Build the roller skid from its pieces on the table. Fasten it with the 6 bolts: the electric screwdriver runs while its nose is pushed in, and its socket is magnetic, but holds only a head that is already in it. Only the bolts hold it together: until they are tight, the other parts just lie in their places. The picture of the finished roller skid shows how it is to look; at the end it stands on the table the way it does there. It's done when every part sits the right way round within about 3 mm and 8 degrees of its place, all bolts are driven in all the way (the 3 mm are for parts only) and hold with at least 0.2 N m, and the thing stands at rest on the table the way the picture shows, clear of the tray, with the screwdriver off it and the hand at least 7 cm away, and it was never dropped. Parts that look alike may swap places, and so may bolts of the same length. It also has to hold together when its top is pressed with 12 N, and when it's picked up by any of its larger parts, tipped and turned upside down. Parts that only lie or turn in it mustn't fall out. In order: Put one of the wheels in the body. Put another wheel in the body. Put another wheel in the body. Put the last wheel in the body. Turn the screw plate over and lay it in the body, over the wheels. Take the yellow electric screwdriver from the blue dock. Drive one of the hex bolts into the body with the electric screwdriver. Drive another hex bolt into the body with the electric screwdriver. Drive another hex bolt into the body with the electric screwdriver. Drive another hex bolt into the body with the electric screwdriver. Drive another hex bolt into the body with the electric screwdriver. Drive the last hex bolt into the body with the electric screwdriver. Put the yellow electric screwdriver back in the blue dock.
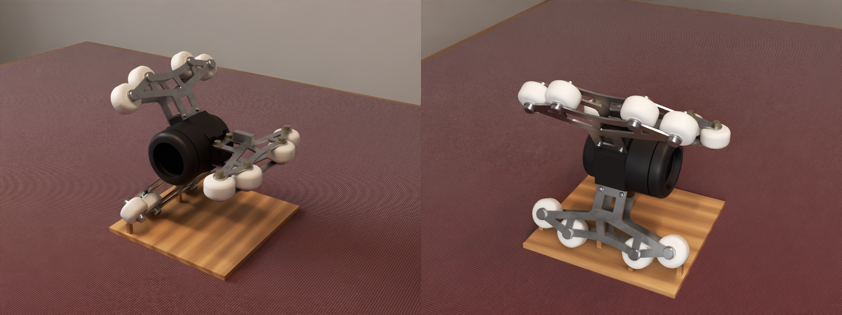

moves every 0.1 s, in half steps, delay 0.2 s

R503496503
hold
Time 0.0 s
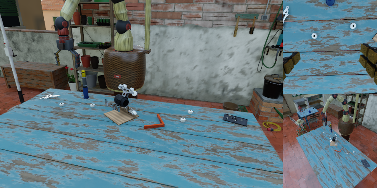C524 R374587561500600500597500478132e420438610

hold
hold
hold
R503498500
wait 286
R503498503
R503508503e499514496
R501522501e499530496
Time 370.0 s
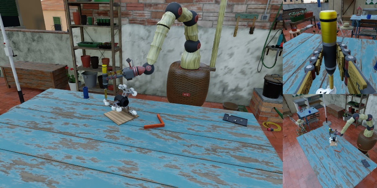C524 R441595535403521489488499599030e550495585

R501500501
R501500501
hold
hold
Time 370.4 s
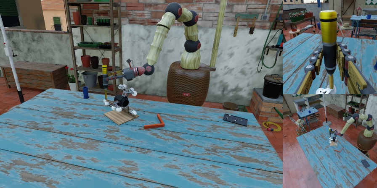C524 R441596535403521489488499599030e550496585

hold
R503500503
hold
hold
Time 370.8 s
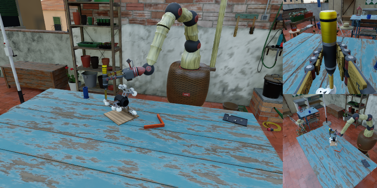C524 R441596535403521489488499599030e550496585

hold
R503498500
hold
hold
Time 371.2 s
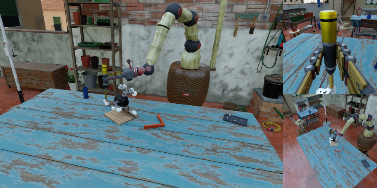C524 R441596535403521489489499599030e550496585

R503498503
R503496503
R501496504
hold
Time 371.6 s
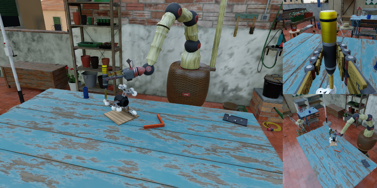C524 R441596535403521489488499599030e550496585

hold
R501496501
R500496500
R501496499
hold
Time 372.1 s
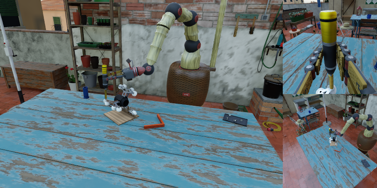C524 R441596535403521489488500599030e550496585

R504496499
hold
R504496502
R504496504
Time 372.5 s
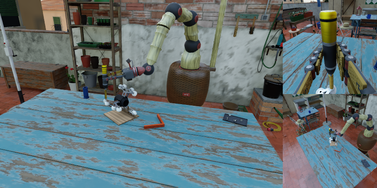C524 R441596535403521489489499599030e550496585

hold
hold
R501494501
hold
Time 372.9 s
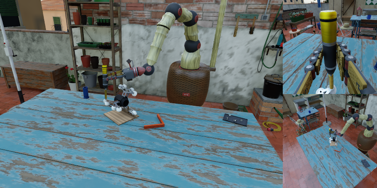C524 R441596535403521489488499599030e550496585

hold
hold
hold
hold
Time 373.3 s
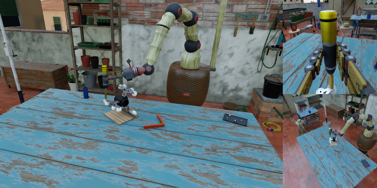C524 R441596535403521489488499599030e550496585

R501496501
R501500501
R501504501
R501506501
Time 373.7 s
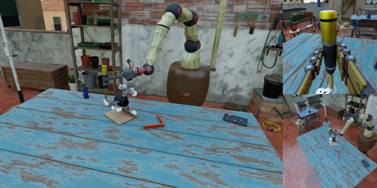C524 R441596535403521489488499599030e550496585

R501506501
hold
hold
R503506503
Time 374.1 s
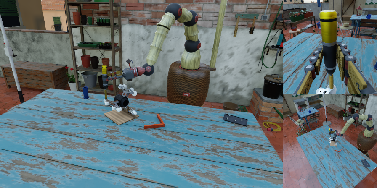C524 R441596535403521489488499599030e549496585

hold
hold
hold
hold
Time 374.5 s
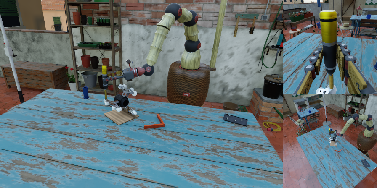C524 R441597535403521489489499599030e549497585

hold
R504506502
hold
hold
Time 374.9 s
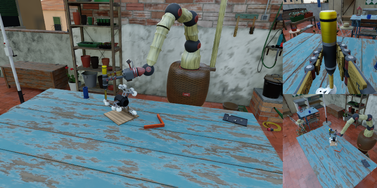C524 R441597535403521489488499599030e549497585

R503506503
hold
hold
R503506503
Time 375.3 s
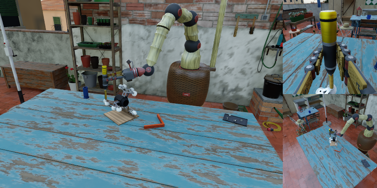C524 R441597535403521489489499599030e549497584

hold
hold
hold
hold
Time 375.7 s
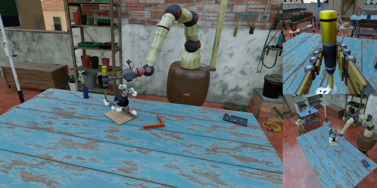C524 R441597535403521489489499599030e549497584

R503506503
hold
hold
R503506503
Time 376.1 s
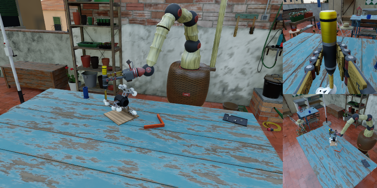C524 R441597535403521489489499599030e549497584

hold
hold
R503506503
hold
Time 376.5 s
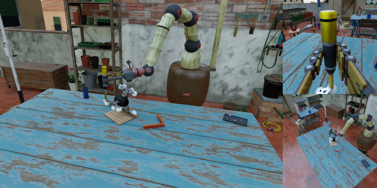C524 R441598535403521489489499599030e549497584

R504506504
hold
hold
hold
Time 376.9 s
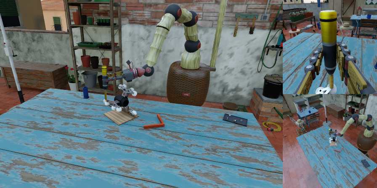C524 R441598535403521489488499599030e549498584

hold
hold
hold
hold
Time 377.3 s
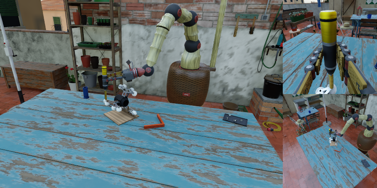C524 R441598535403521489488500599030e549498584

R503500503
R503496503
R504490504
R504486504
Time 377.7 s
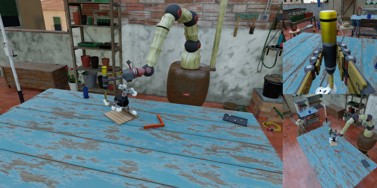C524 R441597535403521489488499599030e549497585

R504478502
R504468502
R506464503
R503470503
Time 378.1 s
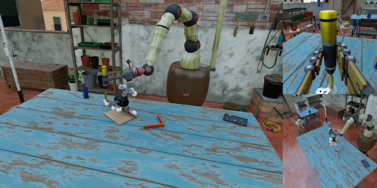C524 R441595535403521489488499599030e550495586

R501478501
R500484500
hold
hold
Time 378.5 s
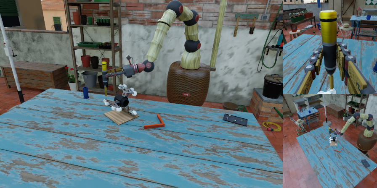C524 R441590536403521489489499599030e552492587

hold
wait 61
R503490503
R501480501
R503462500500498497500
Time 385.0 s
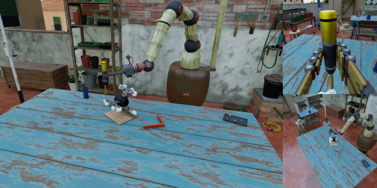C524 R441590536403521489489499599030e552492587

R506442500502496496500
R516422499500494494500
R533414497500492492500
R553418492502490490500
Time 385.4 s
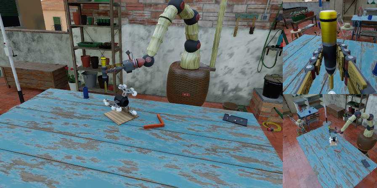C524 R442579535404524486486499599030e556483593

R568430489505488490500
R578446485505488490500
R583458484503488489500
R587470482505488487500
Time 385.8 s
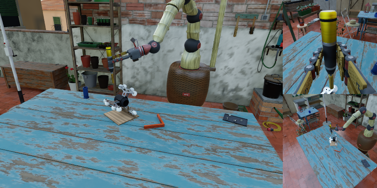C524 R455565533408532479477498597030e569470603

R589478481505488487500
R590486480505488487500
R590494480505486487500
R589498478508486488500
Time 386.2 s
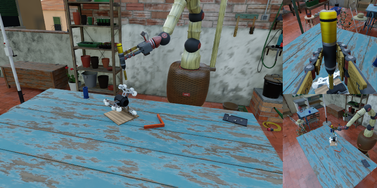C524 R474561529413542473469497595030e580462610

R589504478508486488500
R589508478506486486500
R590514480506486486500
R591514478508486488500
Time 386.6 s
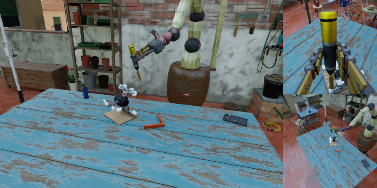C524 R493562524421551467459495591030e588458615

R592520475509486489500
R595522473509486486500
R595524473509486486500
R592524473510484488500
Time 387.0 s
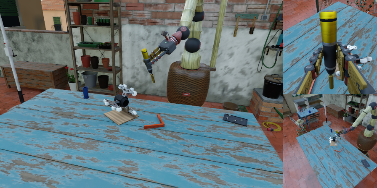C524 R513566518429560463449494586030e593455616

R593528474510484488500
R593530474510484488500
R593532471510486488500
R593532471510486488500
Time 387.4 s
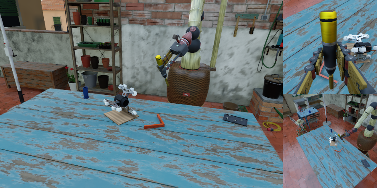C524 R533573512439569460439492579030e596454614

R595532473510484488500
R595534473512484489500
R596536471510486491500
R596540469510486491500
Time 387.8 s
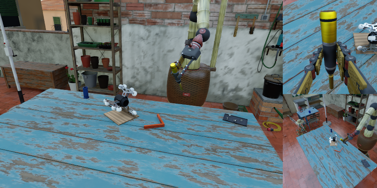C524 R554580505449577461431491572030e599455608

R596540471512486489500
R595540473512486489500
R592538475512486492500
R591540478510486493500
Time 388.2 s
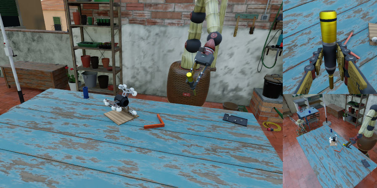C524 R575589498458583463424490564030e604458598

R593540477509488492500
R594540478512488492500
R593540477512488492500
R591544478510488493500
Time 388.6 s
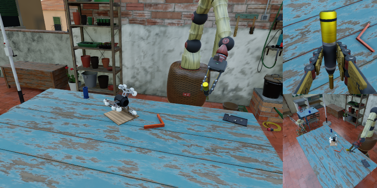C524 R595598493465588467418488555030e611462589

R590544480510488493500
R590544482510488493500
R590544482510488493500
R590546482509488495500
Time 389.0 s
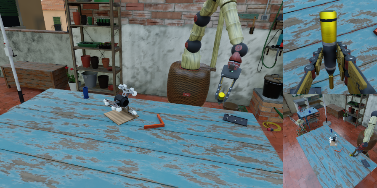C524 R615609487471592472413487547030e619469579

R589546481509490495500
R587548480510490496500
R587550482510488496500
R587554485510488496500
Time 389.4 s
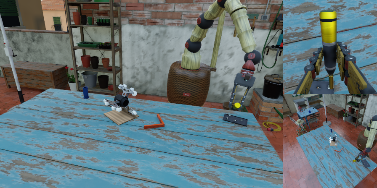C524 R635619482476594477409486539030e629479569

R587556485510490496500
R577558486510490496500
R558556490509490495500
R538546495509490495500
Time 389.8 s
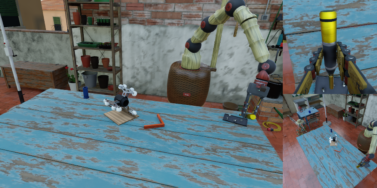C524 R654632478479596483406485531030e639491560

R517530501
R503516503
R498508504
R500504503
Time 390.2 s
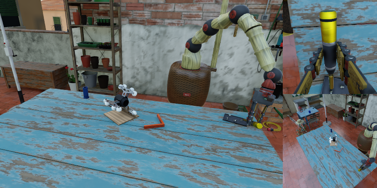C524 R659641477482597486404486526030e642498557

R499502501
R499500501
hold
hold
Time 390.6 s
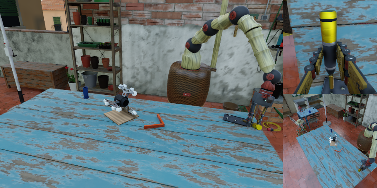C524 R659642477482597486404486526030e642499556

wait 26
R500494503
R500494506
R501494507
R502496511
R502498514
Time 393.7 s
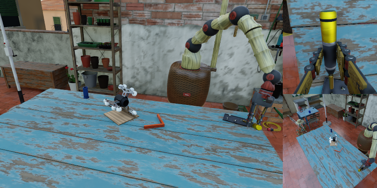C524 R659642477482597486404486526030e642499556

R502500517
R502500517
R502498514
R502496511
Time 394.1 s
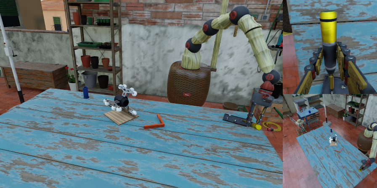C524 R660643480482597486404486526030e643499557

R501498513
R501498516
R501498513
R501498510
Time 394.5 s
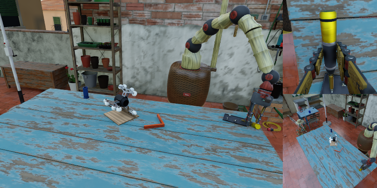C524 R661644483482597486404486526030e644498558

R501498510
R501498510
R500496508
R498496507
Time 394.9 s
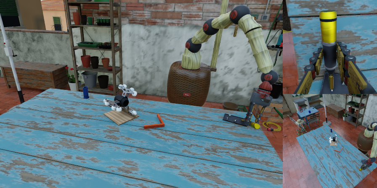C524 R661645484482597486404486526030e644498558

R500496506
R501496507
R501496507
R500496506
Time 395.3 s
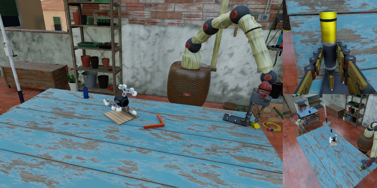C524 R661645485482597486404486526030e644498558

R500496506
R500496506
R501496507
R500494508
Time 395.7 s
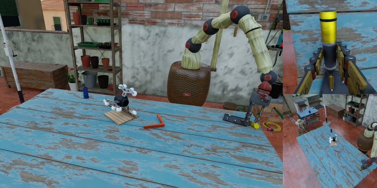C524 R662646486482597486404486526030e645498559

R498490507
R497488506
R497490506
hold
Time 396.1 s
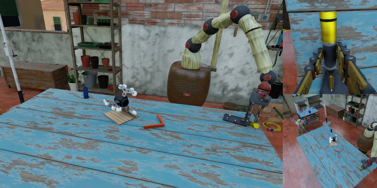C524 R662645487482597486404486526030e645497559

R498496504
R500496506
R501496507
hold
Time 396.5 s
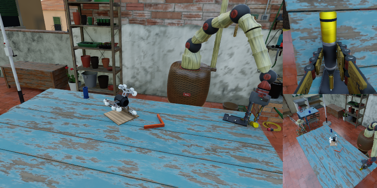C524 R661645488482597486404486526030e645497559

R500496506
hold
R500496506
R500496506
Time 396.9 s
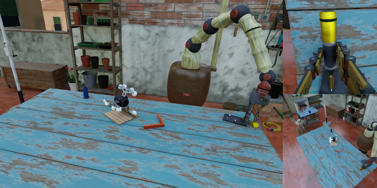C524 R662646488482597486404486526030e645497560

R500496506
R500494506
R500488506
R498484504
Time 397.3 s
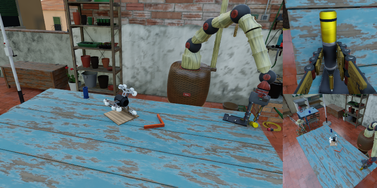C524 R662646489482597486404486526030e645497560

R497476503
R496470504
R497472503
R500478503
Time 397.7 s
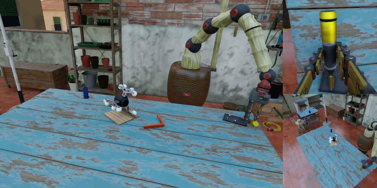C524 R662643489482597486404486526030e644494561

hold
hold
hold
hold
